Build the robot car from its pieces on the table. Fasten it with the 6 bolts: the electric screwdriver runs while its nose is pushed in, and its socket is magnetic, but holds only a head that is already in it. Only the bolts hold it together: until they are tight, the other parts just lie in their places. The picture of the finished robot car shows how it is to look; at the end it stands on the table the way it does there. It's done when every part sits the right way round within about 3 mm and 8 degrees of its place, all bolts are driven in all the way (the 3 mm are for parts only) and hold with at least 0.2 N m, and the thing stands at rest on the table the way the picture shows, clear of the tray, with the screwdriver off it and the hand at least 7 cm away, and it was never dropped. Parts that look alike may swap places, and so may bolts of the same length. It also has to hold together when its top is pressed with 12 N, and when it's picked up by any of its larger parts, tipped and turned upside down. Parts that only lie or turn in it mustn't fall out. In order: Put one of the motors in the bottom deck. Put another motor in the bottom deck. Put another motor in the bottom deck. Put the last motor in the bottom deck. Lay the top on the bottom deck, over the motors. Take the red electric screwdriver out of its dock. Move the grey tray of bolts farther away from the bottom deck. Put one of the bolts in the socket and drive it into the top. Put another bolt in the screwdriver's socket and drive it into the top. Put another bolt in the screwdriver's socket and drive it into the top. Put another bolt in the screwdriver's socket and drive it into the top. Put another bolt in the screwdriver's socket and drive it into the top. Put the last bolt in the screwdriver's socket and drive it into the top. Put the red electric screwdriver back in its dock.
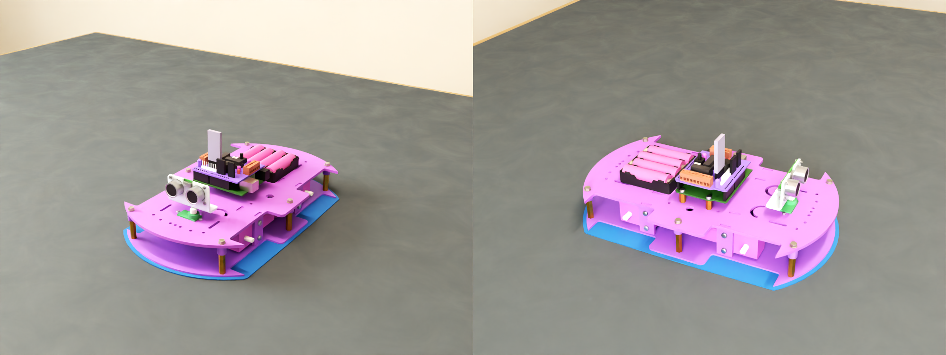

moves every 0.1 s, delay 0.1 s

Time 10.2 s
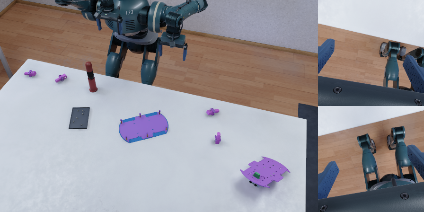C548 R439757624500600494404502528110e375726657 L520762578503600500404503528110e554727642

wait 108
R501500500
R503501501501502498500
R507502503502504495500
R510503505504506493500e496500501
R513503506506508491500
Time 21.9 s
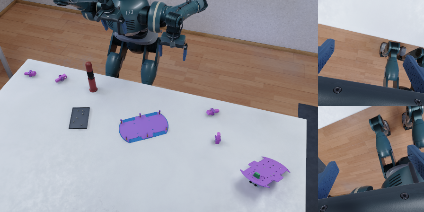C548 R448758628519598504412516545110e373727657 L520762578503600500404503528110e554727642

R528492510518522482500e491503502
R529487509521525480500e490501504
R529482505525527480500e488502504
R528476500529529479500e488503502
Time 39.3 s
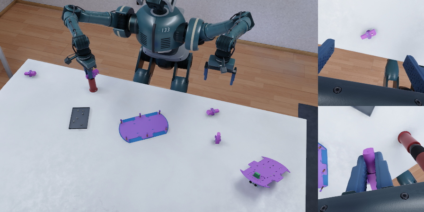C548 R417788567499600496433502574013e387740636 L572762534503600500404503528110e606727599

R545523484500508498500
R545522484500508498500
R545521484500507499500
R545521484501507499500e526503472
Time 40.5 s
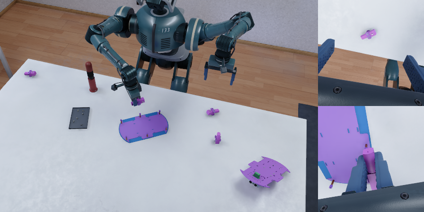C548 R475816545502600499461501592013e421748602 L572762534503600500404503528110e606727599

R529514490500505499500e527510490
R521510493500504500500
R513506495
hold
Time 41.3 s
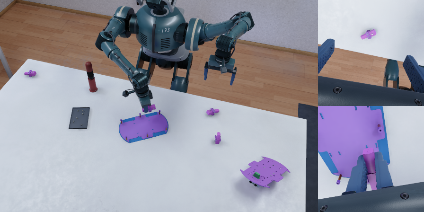C548 R487822541504600499468502595013e434754597 L572762534503600500404503528110e606727599

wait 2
Re498504499
Re494514497
Re492524496
Re493528497
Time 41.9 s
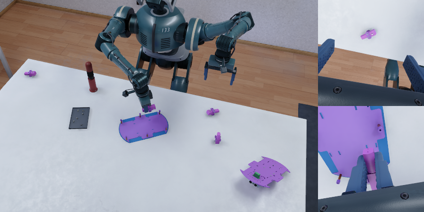C548 R487822541504600500468502595013e433757596 L572762534503600500404503528110e606727599

Re495528497 Le500500500
Re497528497
Re500529498
Re502530499 Le501500500
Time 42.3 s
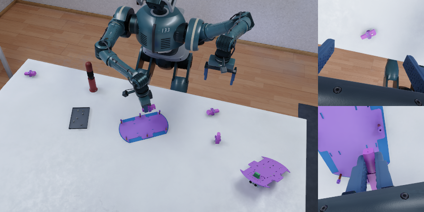C548 R487822541504600500468502595013e430768595 L572761534503600500404503528110e606727599

Re505529499
Re508526500
Re510529501
Re512527501
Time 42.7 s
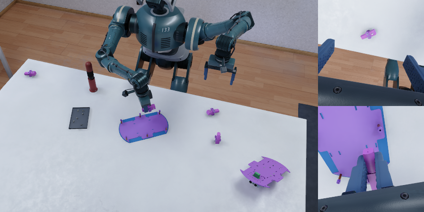C548 R487822541504600500468502595013e432781595 L572762535503600500404503528110e606726599

Re514525502
Re516523502
hold
hold
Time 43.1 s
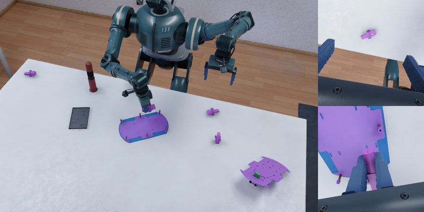C548 R487822541504600500468502595013e437792596 L572762534503600500404503528110e606726599

Re503502500
hold
hold
hold
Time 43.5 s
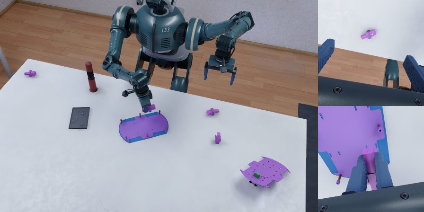C548 R487822541504600500468502595013e439794596 L572762534503600500404503528110e606727599

hold
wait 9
R500502500
R499511499e496501500
R499522497e494503501
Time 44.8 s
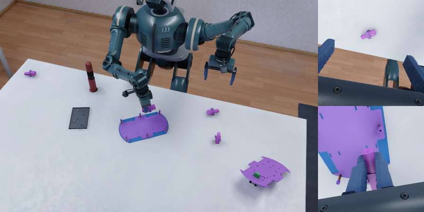C548 R487824541504600499468502595013e438794596 L572762534503600500404503528110e606727599

R498528497500501500500
R498529498
R498524499
R499516499
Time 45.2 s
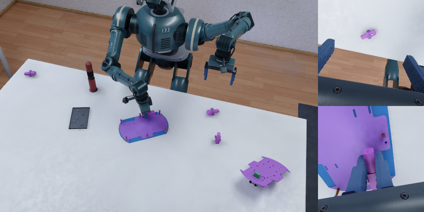C548 R486835540504600500468502595013e437798597 L572762534503600500404503528110e605727599

hold
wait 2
R500500500
R500500500500500501500
hold
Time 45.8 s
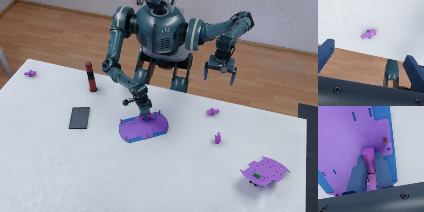C548 R486837540504600499468502595013e437799598 L572762534503600500404503528110e605727599

hold
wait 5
R501500500
R501501500
R501503500
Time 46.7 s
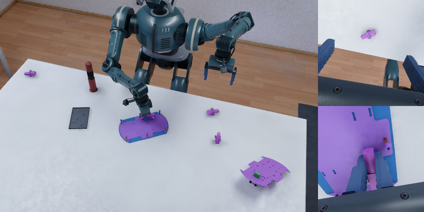C548 R486837540503600499468502595013e438799598 L572762534503600500404503528110e605727599

R500504500
R500503500
R500503500
R500503500
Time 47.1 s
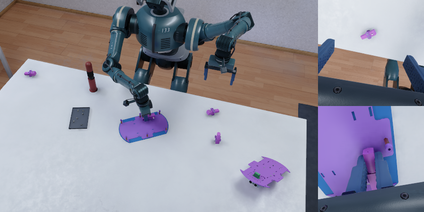C548 R486838540503600499468502595013e438799598 L572762534503600500404503528110e605727599

R500500500
R500500500500500500500
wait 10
R499500500
R499501501
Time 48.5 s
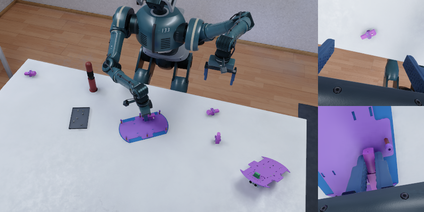C548 R486838539503600499468502595013e438799598 L572762534503600500404503528110e605727599

R499502502
R499502502
R499503502
R499502502
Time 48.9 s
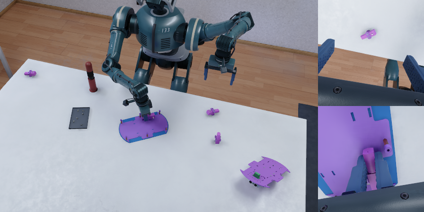C548 R486838540504600499468502595013e437800598 L572762534503600500404503528110e606727599

R498502503
hold
R499502502
R499501502501500500500
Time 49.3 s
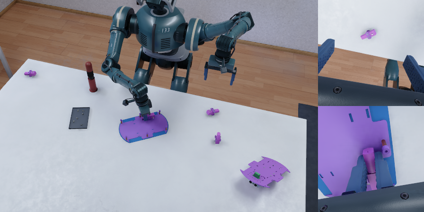C548 R486838540504600499468502595013e436800598 L572762534503600500404503528110e606727599

R498502503
hold
R497502502
hold
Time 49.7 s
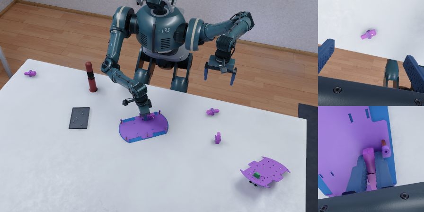C548 R486839540505600498469503595013e436801599 L572762534503600500404503528110e606727599

R496502501
hold
R495502500
hold
R495502500500500503500
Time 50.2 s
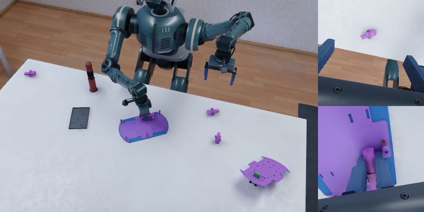C548 R486839540505600499468503595013e436801599 L572762534503600500404503528110e606727599

R496501500499500505500
R496501500499500506500
R496502500499500506500
R496502500499500506500
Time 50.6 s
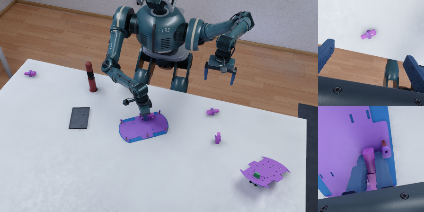C548 R486839540501600498468503595013e436800598 L572762534503600500404503528110e606727599

R496502500499500506500
hold
R497503500
R497503501501500501500
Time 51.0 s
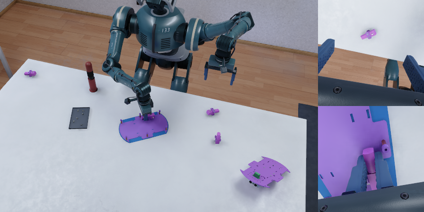C548 R486838540496600496468503595013e438799598 L572762534503600500404503528110e606727599

R498502501
hold
hold
R499502500
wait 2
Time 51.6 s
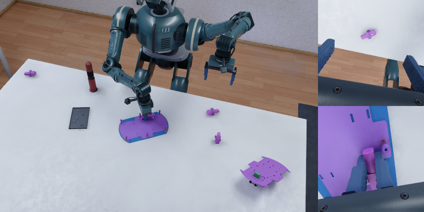C548 R486838540496600497468502595013e438799598 L572762534503600500404503528110e605727599

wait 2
Re533536513
hold
R498503501
hold
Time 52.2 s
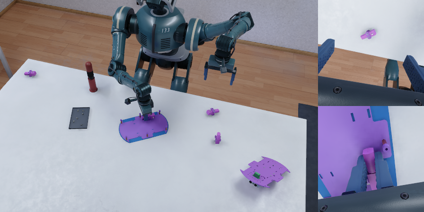C548 R486838540496600497467502595013e446807600 L572762534503600500404503528110e605727599

hold
hold
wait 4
R499502500500500500515
R499502500500500500510
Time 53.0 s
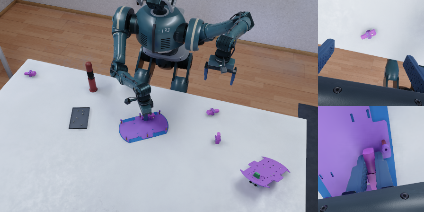C548 R486838540496600497468502595014e446808601 L572762534503600500404503528110e605727599

R499501500
hold
hold
R500494500
R500485499e496487495
